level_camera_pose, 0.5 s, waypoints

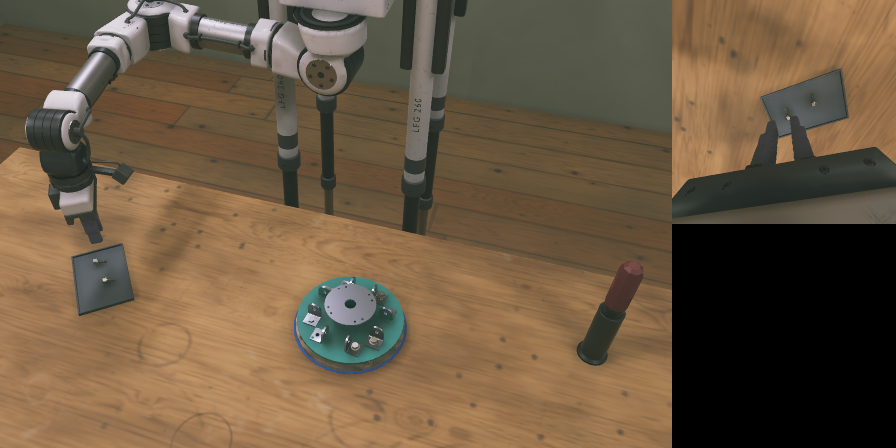R -444 785 788, 0 100 1, 26 1 -96, 19. Base. Camera 869, -1 70 71, 100 1 0
R389696447500600501526501404019 B500500500

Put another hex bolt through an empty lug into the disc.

R386687442500600501505501400019
